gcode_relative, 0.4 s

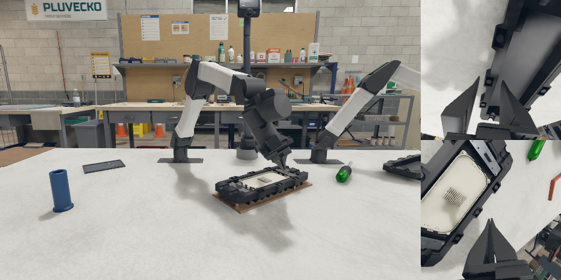R 399 44 95, 5 53 -85, -6 85 52, 2. L 207 665 38, -6 10 -99, -87 -49 0, 44. Camera 1019 -143 312, -97 -3 -22, -3 100 0

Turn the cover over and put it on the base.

T1 G91 G1 X0.1 Y0.1 Z0.6
T2 G91 G1 X-0.4 Y-1.9 Z-6.7 A-0.4 B0.1 C-0.3 S44.4
